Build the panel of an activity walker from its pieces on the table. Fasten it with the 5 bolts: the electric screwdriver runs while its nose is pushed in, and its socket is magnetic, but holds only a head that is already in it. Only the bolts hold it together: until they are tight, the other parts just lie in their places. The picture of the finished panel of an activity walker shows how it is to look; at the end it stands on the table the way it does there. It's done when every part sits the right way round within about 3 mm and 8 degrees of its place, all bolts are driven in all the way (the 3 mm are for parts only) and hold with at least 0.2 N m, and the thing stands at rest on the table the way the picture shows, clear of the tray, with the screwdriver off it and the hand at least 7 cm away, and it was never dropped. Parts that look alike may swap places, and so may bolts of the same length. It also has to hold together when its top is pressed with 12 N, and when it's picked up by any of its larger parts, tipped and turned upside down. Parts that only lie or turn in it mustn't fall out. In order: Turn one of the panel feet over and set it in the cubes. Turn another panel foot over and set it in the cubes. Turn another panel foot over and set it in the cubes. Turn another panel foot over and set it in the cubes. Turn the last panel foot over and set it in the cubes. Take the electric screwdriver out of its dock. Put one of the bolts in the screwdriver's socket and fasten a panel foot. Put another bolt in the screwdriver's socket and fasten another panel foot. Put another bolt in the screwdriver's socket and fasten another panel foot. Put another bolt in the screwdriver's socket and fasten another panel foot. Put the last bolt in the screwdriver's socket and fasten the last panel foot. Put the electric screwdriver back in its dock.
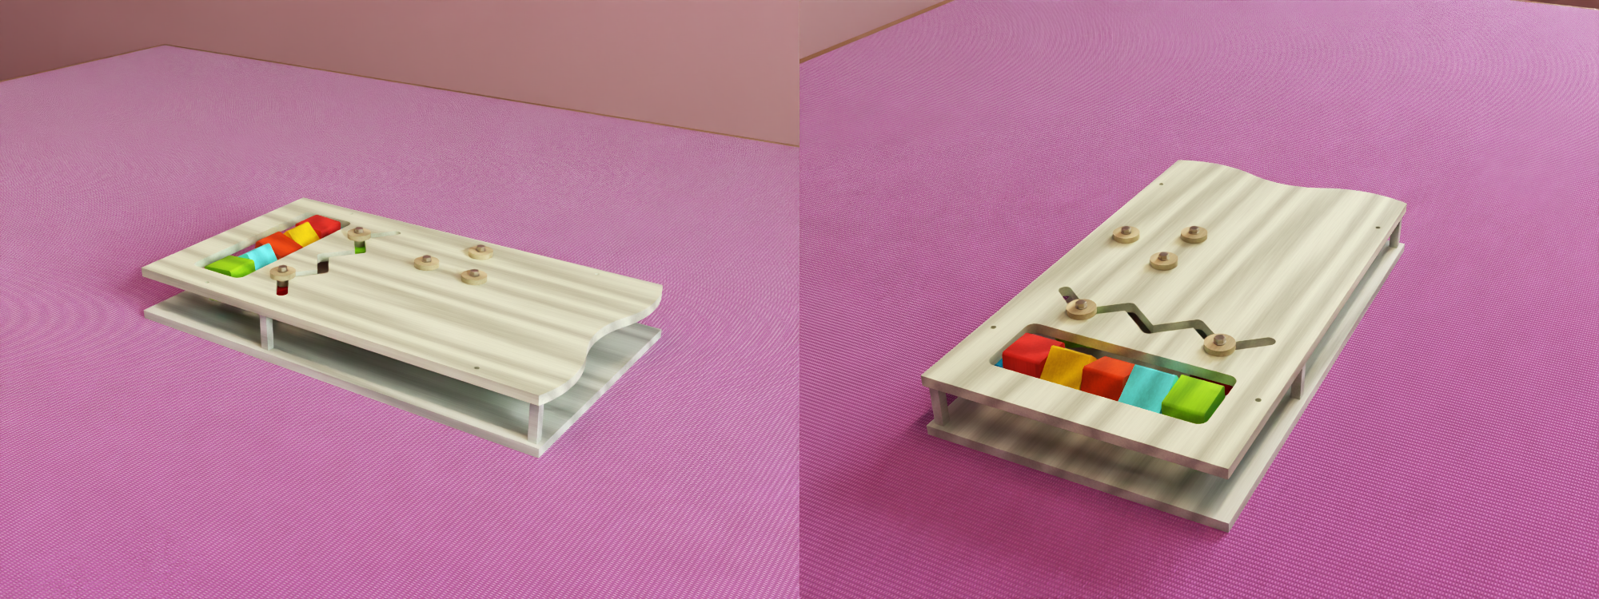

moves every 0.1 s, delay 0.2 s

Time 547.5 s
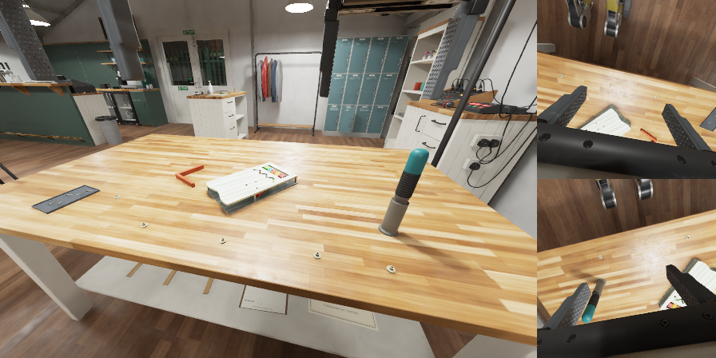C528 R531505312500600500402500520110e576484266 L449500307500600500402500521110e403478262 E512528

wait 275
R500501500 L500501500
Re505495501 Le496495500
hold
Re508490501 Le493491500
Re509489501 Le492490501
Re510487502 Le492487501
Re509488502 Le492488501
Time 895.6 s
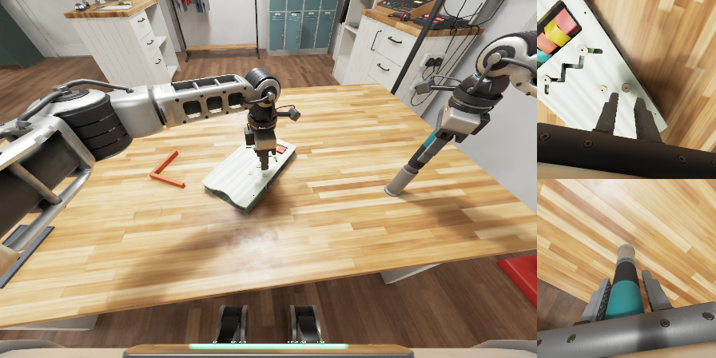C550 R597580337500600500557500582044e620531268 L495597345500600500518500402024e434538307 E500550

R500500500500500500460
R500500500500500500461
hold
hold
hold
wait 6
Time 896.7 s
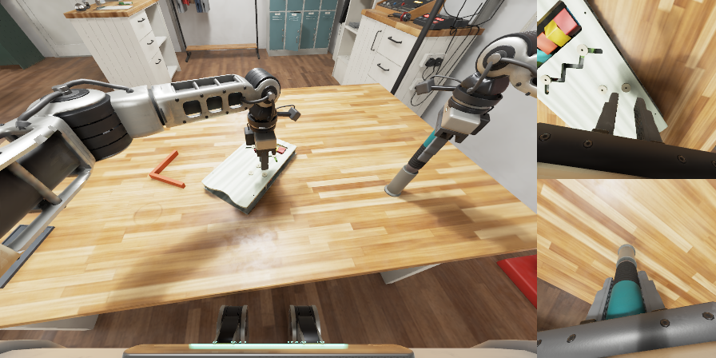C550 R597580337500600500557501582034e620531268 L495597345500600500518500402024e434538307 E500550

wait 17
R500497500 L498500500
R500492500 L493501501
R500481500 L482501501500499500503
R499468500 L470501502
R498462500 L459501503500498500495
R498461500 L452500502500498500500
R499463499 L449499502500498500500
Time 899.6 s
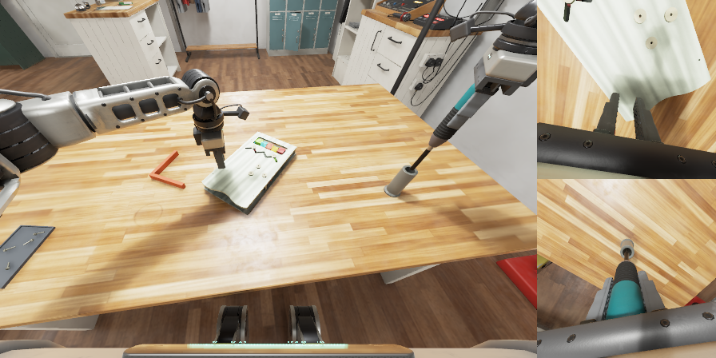C550 R596552336500600500557500582034e617521273 L458598348500600500523500403022e404537297 E500550

R456494515500493499500 L450499504500498501500
R450496515500493500500e478489524 L451498504500498501500
R450497513500493500500 L451499502500498500500
R451497514501493500500 L452499502500498500500
R452498513501493500500e473491521 L452499502500498500497
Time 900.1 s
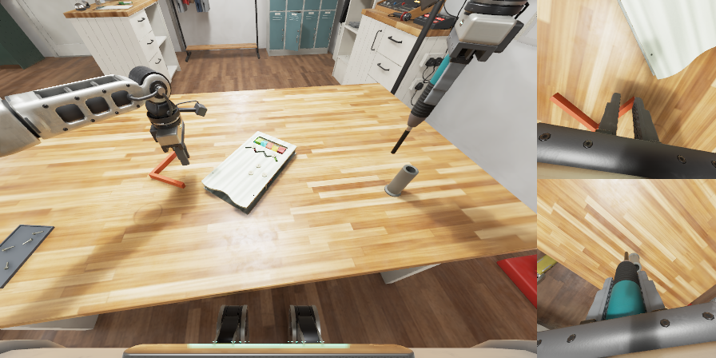C550 R575546343500600500548500588034e606513284 L431597350500600500527500404019e392536288 E500550

R453500512500493501500 L452498502500497500507
R453500512500493501500 L451497502
R452501513500493500500 L450498503500498500500
R451500514501493500500 L452499502500498500500
R451499513501493500500 L456500501500498501500
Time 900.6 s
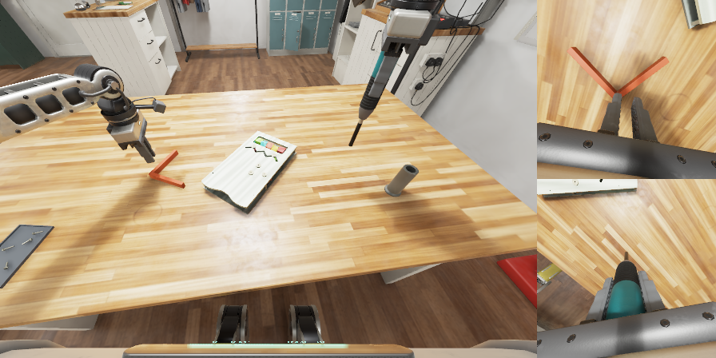C550 R550545350500600500536500593034e590510296 L405596351500600500531500405016e386535281 E500550

R451498512500493500500 L466499501500498501503
R452497512500493500500 L477499502
R454496511501493500500 L488500501501499500495
R457497510501494500500 L496500500
R465498508500496500500 L499500500
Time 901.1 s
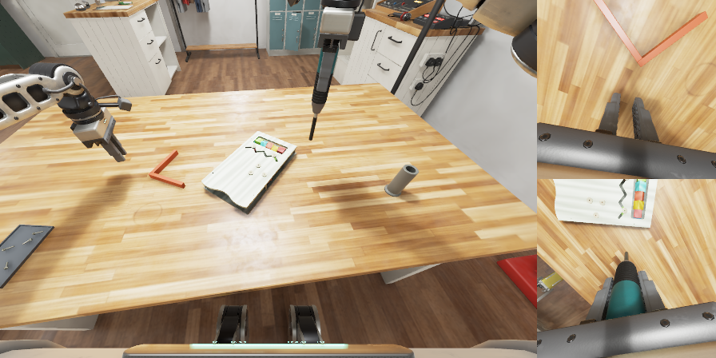C550 R524545357500600500523500597034e566508304 L387595352500600499534499406019e385535280 E500550

R477500505500497500500
R489500503
hold
hold
hold
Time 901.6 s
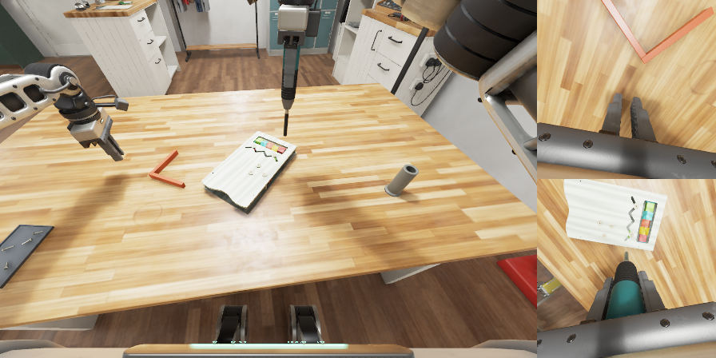C550 R510545360500600500517500598034e553508305 L386596352500600500534500406014e385535280 E500550

hold
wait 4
B500500502
R496499500500499500500 L496500496 B500500511
R487499500500497500500 L488500489500498500500 B500500526
R475498500500495500500 L477500480500495500500 B500500543
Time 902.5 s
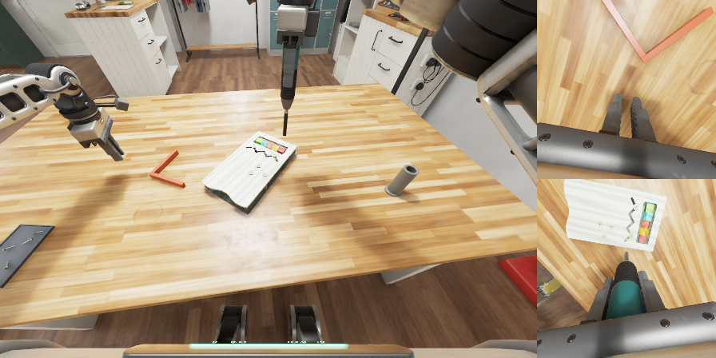C550 R510545360500600500517500599034e552508305 L386595351500600500534500406014e384535279 E500550

R467498500500493500500 L472500474500494500500 B500500556
R468498500501493500500 L473500473500494500500 B500500565
R475499500501495500500 L479500478500495500500 B500500569
R485499500501497500500 L486500485500496500500 B500500569
R494499500 B500500564
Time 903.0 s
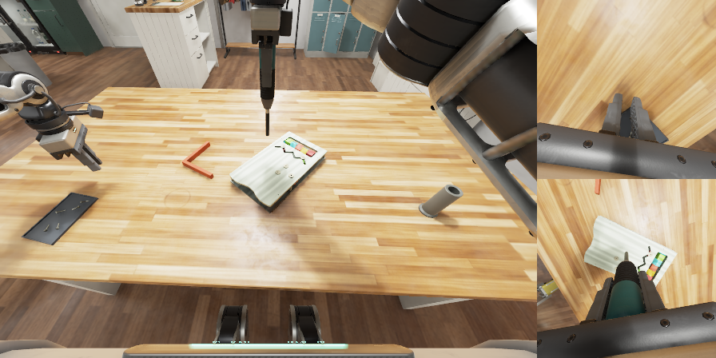C550 R496545360499600500507500600034e534508302 L374596340500600500543501410014e377534268 E500550

R503498500500501500500 L503499502499501500500 B500500556
R513498500500503500500 L511499511499503500500 B500500544
R522499501500504500500 L518500519500504500500 B500500528
R530500500500506501500 L525500525500505500500 B500500512
R533499499500506501500 L529499527500506500500
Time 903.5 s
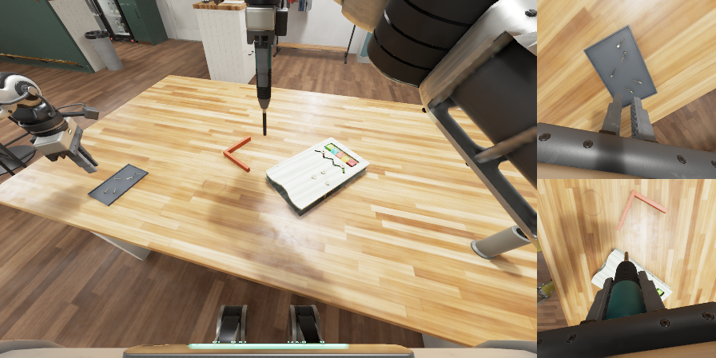C550 R499545361500600500509500600034e539508303 L376596342500600500541500409014e379535270 E500550

R528499498500505500500 L525499522500506500500
R516499498499503500500 L515500513500504500500
R506498498499502500500 L506500506
R502498499 L502500502
hold
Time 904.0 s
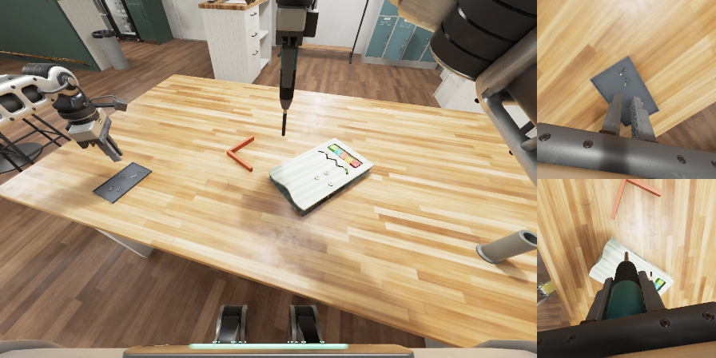C550 R510545360500600500517500599034e553508305 L386596352500600500534499406014e385535279 E500550

hold
hold
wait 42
R501499500 L499502500
R501500500 L498505499
R501501500 L497511498
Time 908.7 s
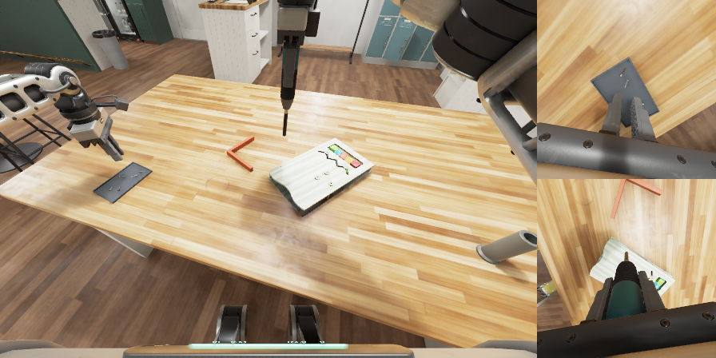C550 R510545360500600500517500599034e553508305 L386596352500600500534500406014e385535280 E500550

R501500499 L497519498
L497523498
R500498500 L497523499
L498519500
L499515500
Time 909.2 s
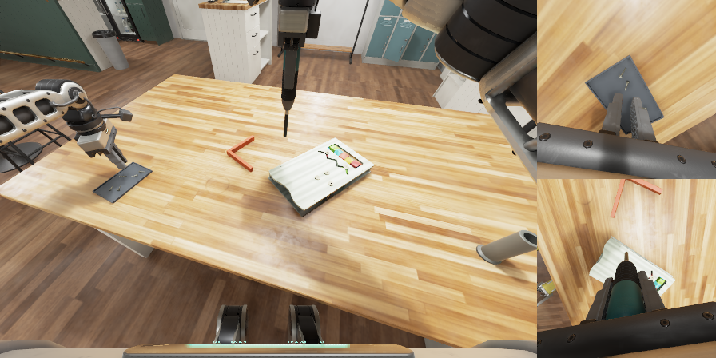C550 R511546360500600500517500599034e554508305 L385604351500600500534499406014e385538280 E500550

L500509500
L500504500
hold
hold
hold
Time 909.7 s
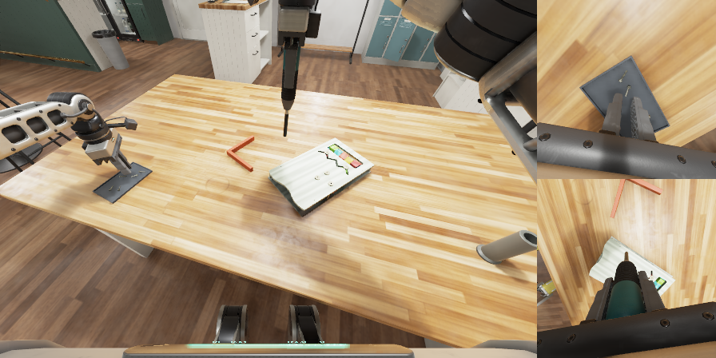C550 R511545360500600500517500599034e554508305 L385610351500600500534500406014e386541280 E500550

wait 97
L500500500500500501497
L500504500500502501507
L500509500500505500500
L500512499500506500500
L500512500500505500500
L500511500
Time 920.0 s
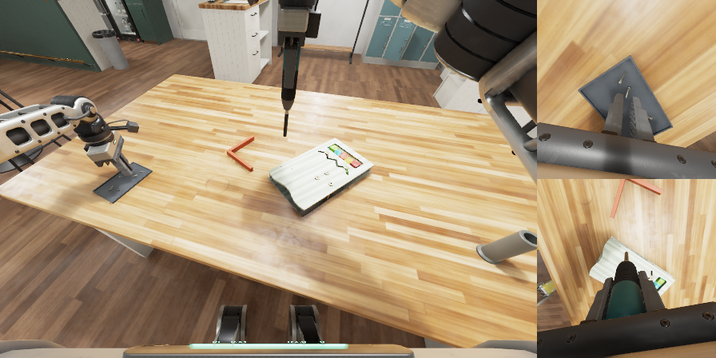C550 R511545360500600500517500599034e554508305 L384612351500600500530500404011e387542281 E500550

L500509500500501500503
L500506499
L500503500501500500496
L500501500
hold
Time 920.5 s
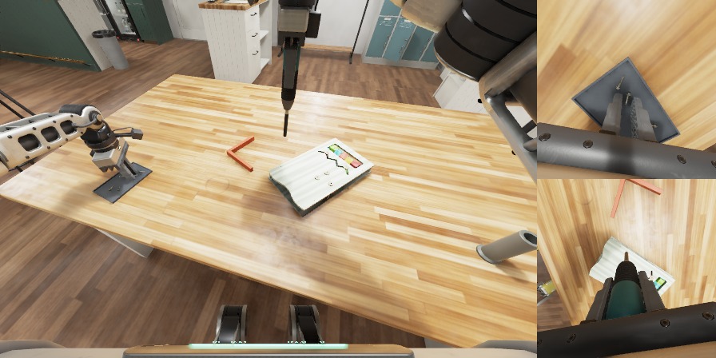C550 R511545360500600500517500599034e554508305 L384617351500600500526500403011e388544281 E500550

hold
L500500500499500500490
hold
hold
hold
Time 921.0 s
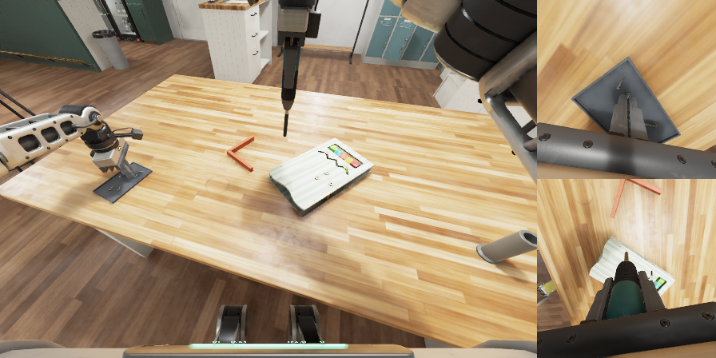C550 R511545360500600500517500599034e554508305 L384617351500600499526500404001e388544282 E500550

hold
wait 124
L500496500
L499490499
L499479500
L501467501
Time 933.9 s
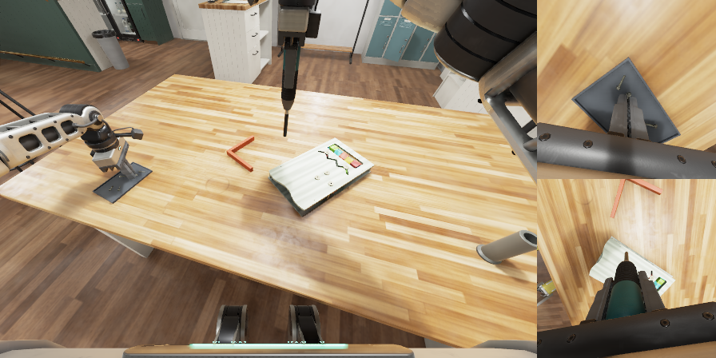C550 R511545360500600500517500599034e554508305 L385617351500600499526500403002e388544281 E500550

L510461502501500497500
L522461501501501493500
L536471502501502488500
L547484503502502483500
L554494504502503481500
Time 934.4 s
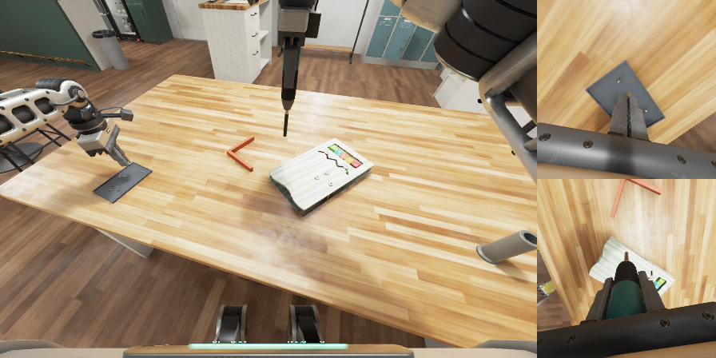C550 R511545360500600500517500599034e554508305 L391598352506600501525499403002e385537279 E500550

L556498504502503481500
L557499505503503480500
L556499505503502480500
L555497505503502480500
L555495504503503480500
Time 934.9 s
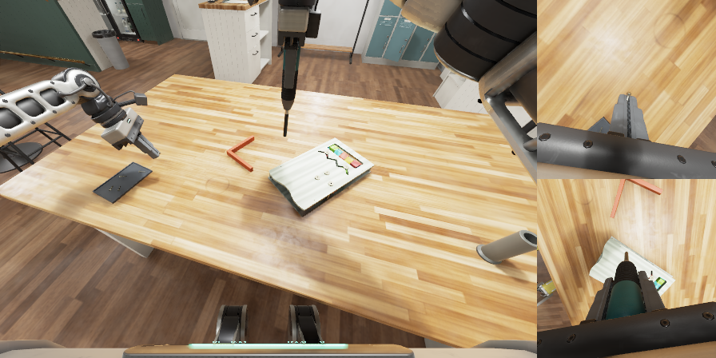C550 R511545360500600500517500599034e554508305 L417596354537593504520496402002e386541280 E500550

L555495503503503481500e509511506
L555497503502503481500
L554498503502502481500
L554498504503502480500
L554496504503502480500
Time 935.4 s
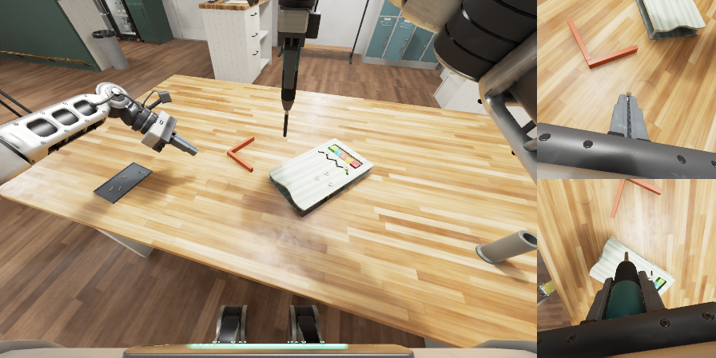C550 R511546360500600500517500599034e554508305 L447594356567574505513494401002e391548284 E500550

L555496504503503481500
L555496504503503481500
L554496504503502481500
L552495505503502481500
L552493505502502481500
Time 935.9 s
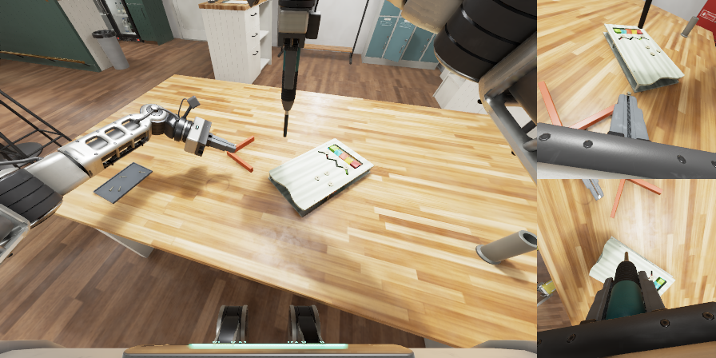C550 R511546360500600500517500599034e554508305 L476592358589545503506496400002e403560288 E500550

L550494504502502481500
L546495502503502483500
L535497501502502487500
L523498501501501492500
L511499500501500496500
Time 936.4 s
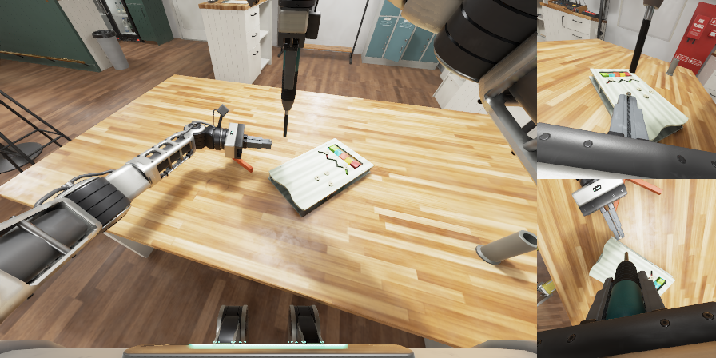C550 R511546360500600500517500599034e554508305 L505589360600509500500499400002e428570293 E500550

hold
L500500500
hold
hold
hold
hold
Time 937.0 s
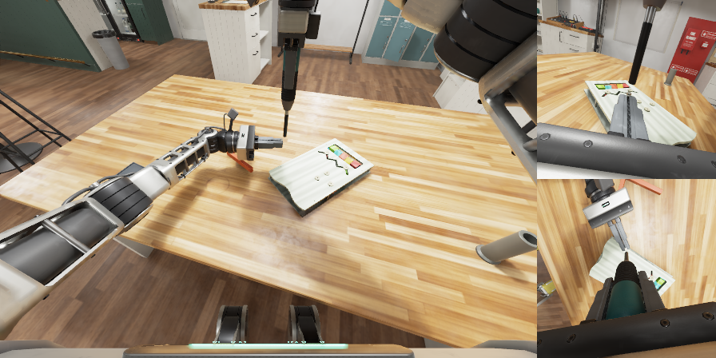C550 R511546360500600500517500599034e554508305 L509589360600504500500500400002e431571294 E500550

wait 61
L501499499
L503497499
L505495500
L505494500
L504495499
L502495499
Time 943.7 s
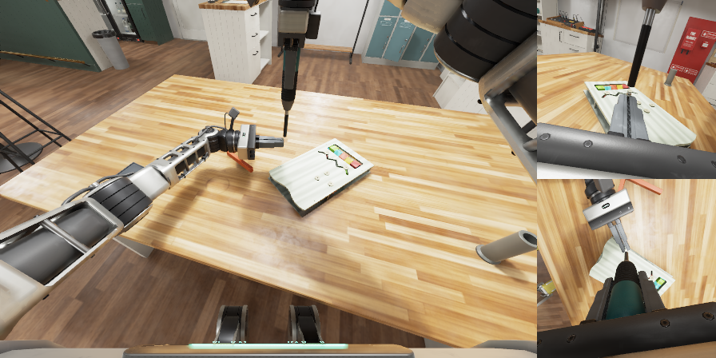C550 R511546360500600500517500599034e554508305 L510588360600504500500500400002e431571294 E500550

L501496500
L500495500
L500493500500500499500
L500492500
L500492500
